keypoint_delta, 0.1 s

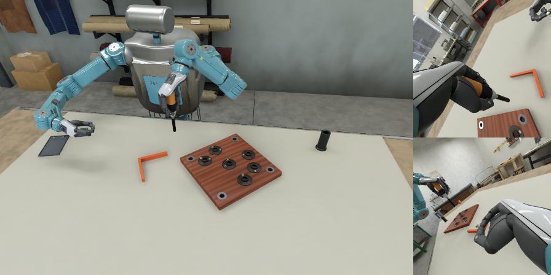R -498 640 874, 88 27 39, 40 1 -92, 0, tips 19 40 105, 19 54 107, 6 45 64. L -145 509 792, 7 99 -7, 62 2 79, 20, tips 15 -23 125, 24 -60 126, 6 -55 126. Base. Camera 1550, -2 63 78, 100 3 0

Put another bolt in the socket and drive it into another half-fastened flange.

R545503484504465508508466500t501502499i500498499m500500500 L452477505490500484508500509t501487497i498510497m500501500
